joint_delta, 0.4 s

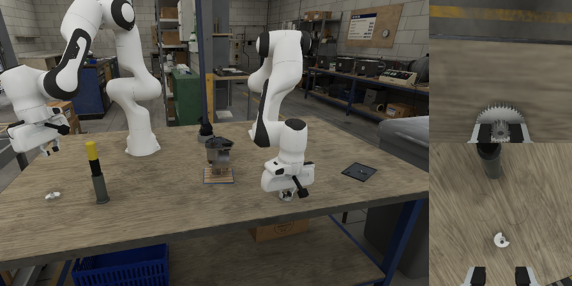R joints -1 -3 -38 142 14 43 -115, 432 -634 963, 9 17 -98, 91 -42 1, 29. L joints 18 38 -2 116 2 27 19, 626 188 780, 0 0 -100, 5 -100 0, 18. Camera 1310 -239 1325, -89 20 -40, 22 98 -1

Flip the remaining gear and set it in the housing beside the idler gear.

R440682522455734464265503 L500500500500500500500494
